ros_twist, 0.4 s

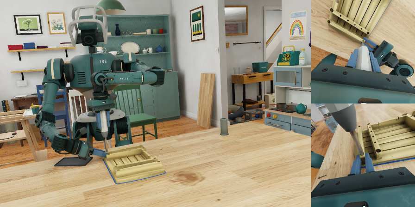R 479 50 30, -21 88 -43, 97 23 0, 13. L 474 56 166, 1 -1 -100, 50 -87 1, 30. Base. Camera 1716 162 447, -98 11 -16, 12 99 -8

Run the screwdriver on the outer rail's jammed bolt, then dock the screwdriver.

right_twist: {linear: {x: 0.000, y: 0.000, z: 0.000}, angular: {x: 0.00, y: 0.00, z: 0.00}}
right_gripper: {position: 0.000}
left_twist: {linear: {x: -0.007, y: 0.002, z: 0.000}, angular: {x: 0.00, y: 0.00, z: 0.00}}
left_gripper: {position: 0.000}
cmd_vel: {linear: {x: 0.000, y: 0.000}, angular: {z: 0.000}}
